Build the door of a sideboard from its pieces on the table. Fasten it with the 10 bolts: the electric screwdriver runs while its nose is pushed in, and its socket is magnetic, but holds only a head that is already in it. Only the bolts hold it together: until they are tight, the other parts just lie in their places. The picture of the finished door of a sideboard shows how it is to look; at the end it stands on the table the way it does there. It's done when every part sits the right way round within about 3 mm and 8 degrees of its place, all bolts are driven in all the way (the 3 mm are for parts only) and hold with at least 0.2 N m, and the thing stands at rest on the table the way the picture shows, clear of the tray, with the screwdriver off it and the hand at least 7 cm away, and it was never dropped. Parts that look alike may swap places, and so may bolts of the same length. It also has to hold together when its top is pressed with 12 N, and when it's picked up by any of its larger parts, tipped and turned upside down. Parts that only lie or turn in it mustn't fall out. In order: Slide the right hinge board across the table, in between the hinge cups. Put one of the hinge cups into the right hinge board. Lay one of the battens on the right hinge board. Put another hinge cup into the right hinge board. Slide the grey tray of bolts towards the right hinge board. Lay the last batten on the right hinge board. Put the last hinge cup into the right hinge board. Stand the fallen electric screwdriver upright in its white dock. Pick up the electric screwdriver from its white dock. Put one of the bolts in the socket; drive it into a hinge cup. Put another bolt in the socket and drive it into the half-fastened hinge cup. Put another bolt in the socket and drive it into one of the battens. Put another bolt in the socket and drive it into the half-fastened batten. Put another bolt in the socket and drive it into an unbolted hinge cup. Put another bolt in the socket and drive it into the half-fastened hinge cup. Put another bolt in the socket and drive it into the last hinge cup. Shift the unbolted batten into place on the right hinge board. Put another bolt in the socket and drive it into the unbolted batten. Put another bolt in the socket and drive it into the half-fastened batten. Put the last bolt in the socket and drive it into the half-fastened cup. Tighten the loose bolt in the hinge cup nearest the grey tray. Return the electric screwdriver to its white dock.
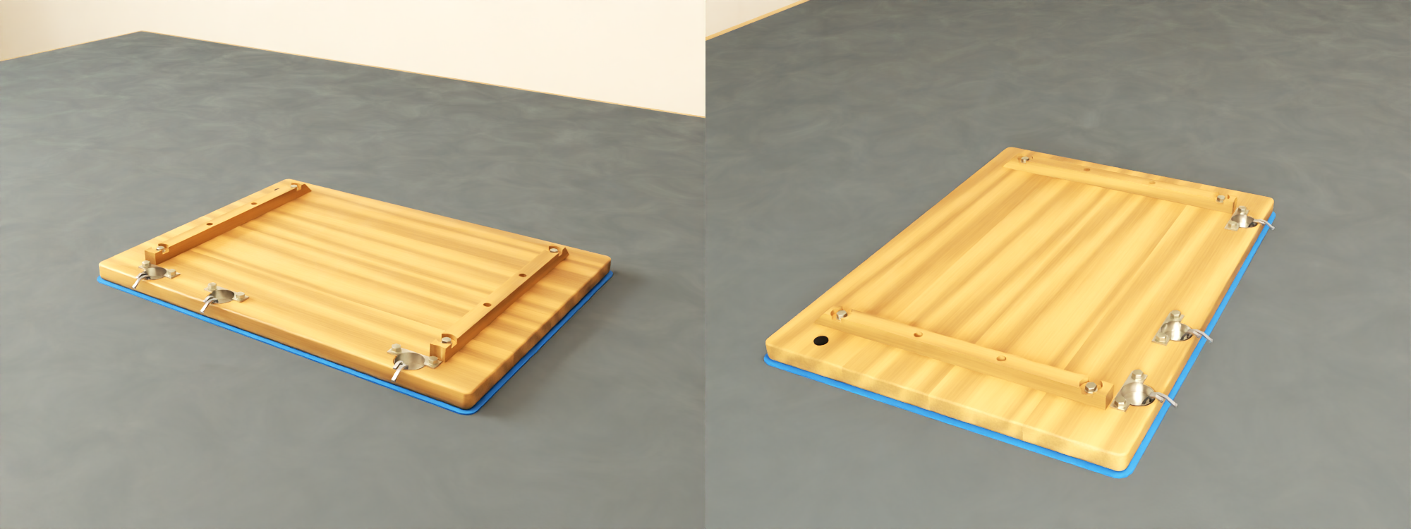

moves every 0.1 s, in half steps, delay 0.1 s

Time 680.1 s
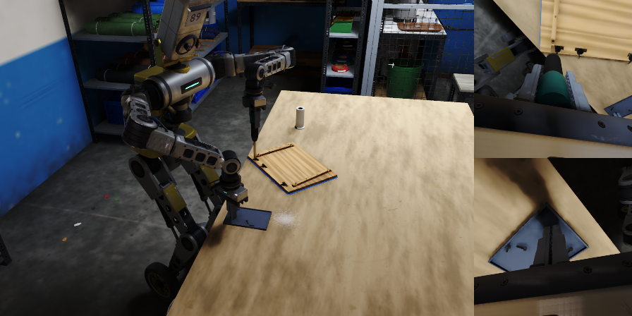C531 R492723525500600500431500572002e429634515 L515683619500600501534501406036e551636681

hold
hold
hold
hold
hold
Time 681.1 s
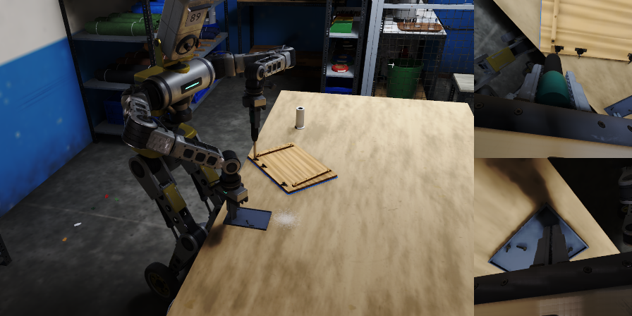C531 R491723525500600500431500572002e429634515 L515683619500600501534501406036e551636681

R502490501
R506482505503500497500
R511476512509498492500
R518472521515498489500
R525468532522496484500
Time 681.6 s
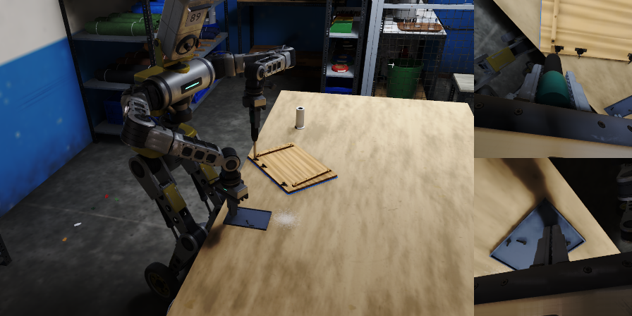C531 R492720527503600503431499572002e427633515 L515683619500600501534501406036e551636681

R530468545528496477500e477504496
R535470554534496471500
R542470561539494468500
R544474565542494465500
R545478566542494465500
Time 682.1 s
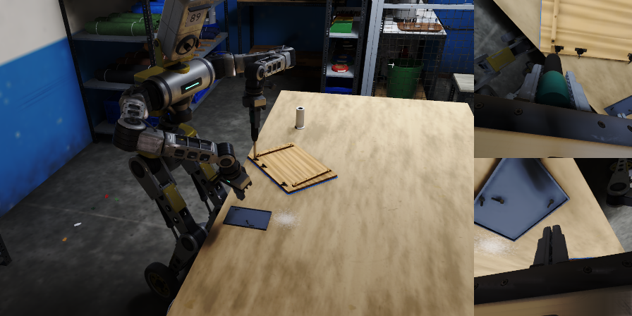C531 R502711542526590535426495567002e420638513 L515683619500600501534501406036e551636681

R545482566543494463500
R545486564541494462500
R544488562541496462500
R542490564541496462500
R541494560539498462500
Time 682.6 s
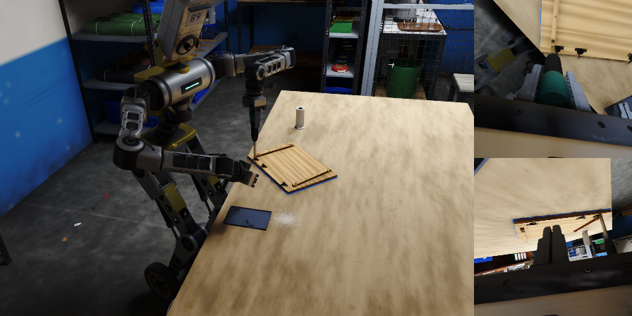C531 R513706558547560565421495562002e419652514 L515683619500600501534501406036e551636681

R536496553535498467500
R531500543531498471500
R525502535524500476500
R516504527519500482500
R511504518511500488500
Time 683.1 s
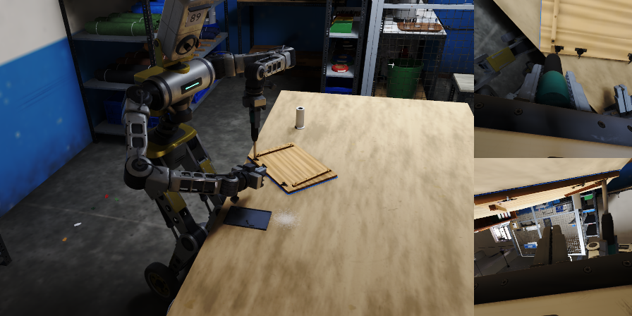C531 R522705572558522579419499559002e421673521 L515683619500600501534501406036e551636681

R506504511505500494500
R503504505
R502504501
Re503494497
hold
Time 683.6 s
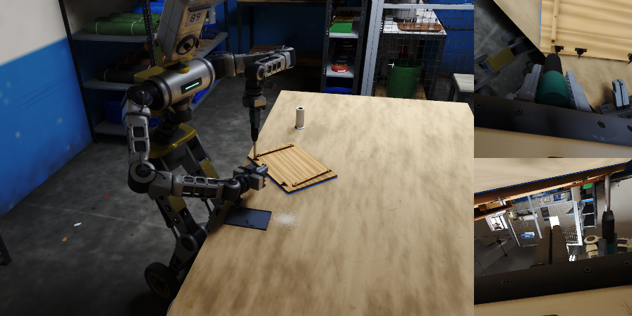C531 R523706574559514580419500559002e422678523 L515683619500600501534501406036e551636681

hold
hold
hold
hold
hold
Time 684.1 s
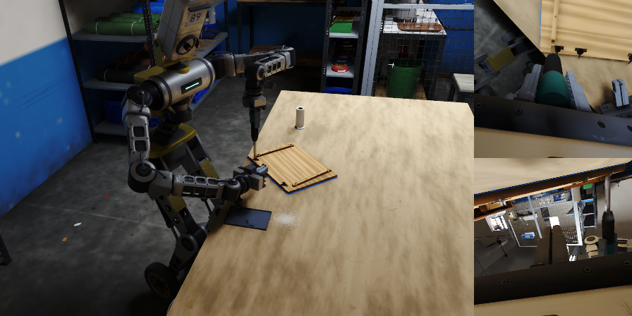C531 R523706574559514580419500559002e422677523 L515683619500600501534501406036e551636681

hold
hold
L500508500
L500506500
L500502500
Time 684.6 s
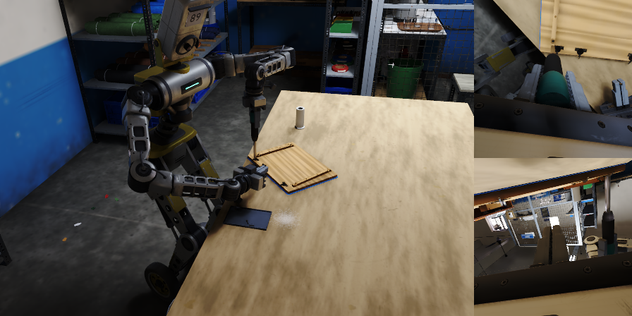C531 R523706574559514580419500559002e422677523 L515683619500600501534501406036e551636681

L500496500
L500492500
L501488498
L502482494
L503482487
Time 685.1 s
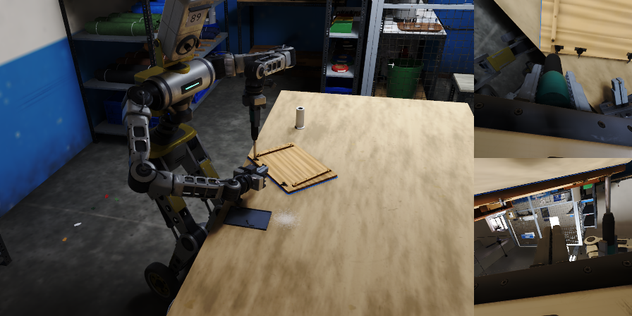C531 R523706574559514580419500559002e422677523 L515682619500600501534501406036e551635681

L505488483498502499500
L507492480
L507496480
L503498484
L501498490
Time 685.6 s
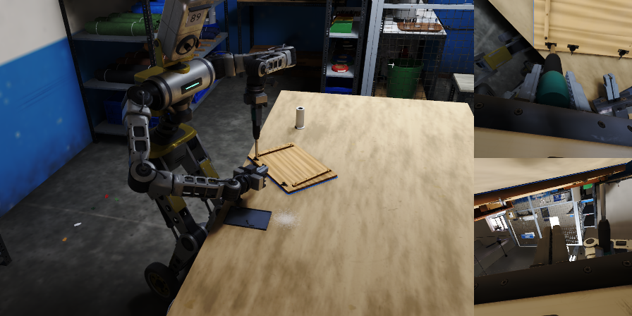C531 R523706574559514580419500559002e422677523 L517679614500600500533500406036e551634677

L501498496
hold
hold
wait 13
L502500501
L503504503
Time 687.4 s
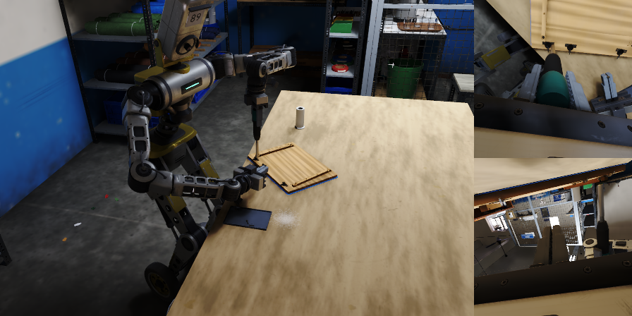C531 R523706574559514580419500559002e422677523 L517679613500600500533500406036e551634676

L503508503
L503508503
L502504501
L500502500
hold
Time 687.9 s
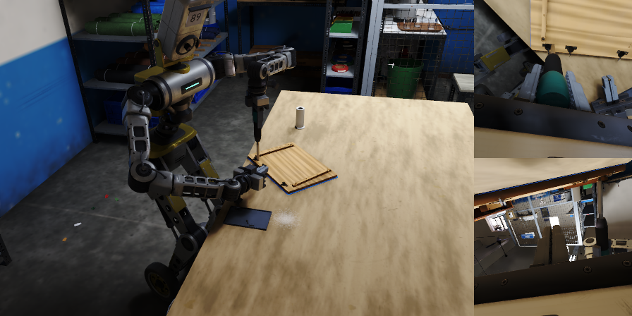C531 R523706574559514580419500559002e422677523 L518681614500600500533500406036e551635677

hold
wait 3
L500502500
L500506500
L500510500
L499514502
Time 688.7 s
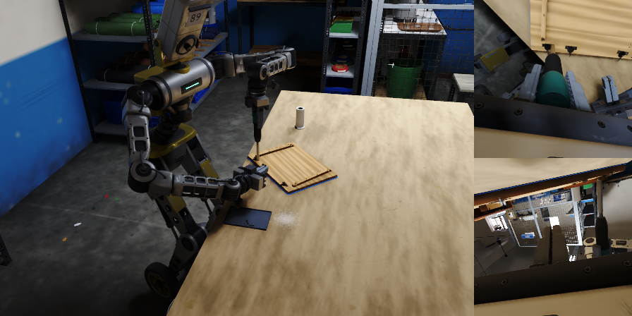C531 R523706574559514580419500559002e422677523 L518681614500600500533500406036e551635677

hold
hold
R500500500 L501508498
hold
L502508501500500500500
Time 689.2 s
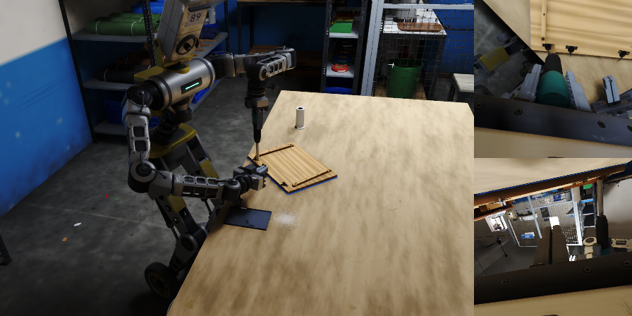C531 R523706574559514580419500559002e422677523 L517682614500600500533500406036e551636677

hold
hold
L502510501
hold
L501508498e501532498
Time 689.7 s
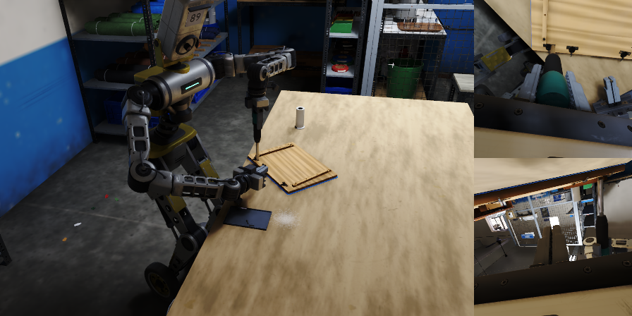C531 R523706574559514580419500559002e422677523 L518682614500600500533500406036e551636677

hold
hold
hold
L501506498
L499508502
